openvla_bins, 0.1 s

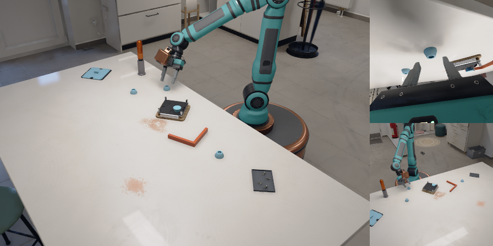R -92 -231 1895, -28 96 -4, 90 25 -36, 56. Base. Camera 1691, 0 -82 -57

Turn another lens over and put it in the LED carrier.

127 131 128 120 126 130 130 128 128 128
